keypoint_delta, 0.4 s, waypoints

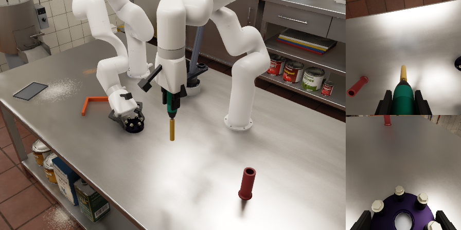R -171 838 1099, 52 52 -68, -79 0 -61, 84. L -4 531 811, 0 100 0, -61 0 79, 32. Camera 861, 0 59 81, 100 0 0

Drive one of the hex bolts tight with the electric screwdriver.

R501500500496500498504500503 L390529599520499477477499526
